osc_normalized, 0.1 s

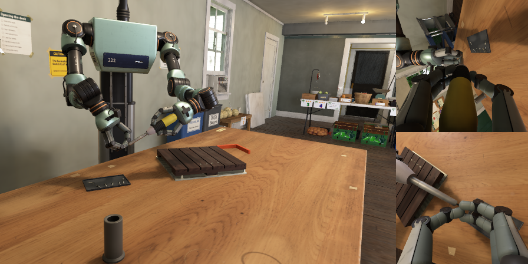R 619 -131 890, 26 50 -83, 54 -78 -31, 0, tips 0 -4 129, 12 4 130, -12 2 130. L 623 -14 958, 1 -89 -46, 36 43 -82, 23, tips 0 20 145, 12 -19 146, -12 -20 147. Base. Camera 1579 -377 1168, -85 48 -21, 48 88 5

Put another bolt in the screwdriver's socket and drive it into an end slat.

[0.000, 0.000, 0.000, 0.000, 0.000, 0.000, 1.00, 0.000, 0.000, 0.000, 0.000, 0.000, 0.000, 0.000, 0.000, 0.000, 0.000, 0.000, 0.000, 0.000, 0.000, 0.000, 0.86, 0.000, 0.000, 0.000, 0.000, 0.000, 0.000, 0.000, 0.000, 0.000, 0.000, 0.000, 0.000]
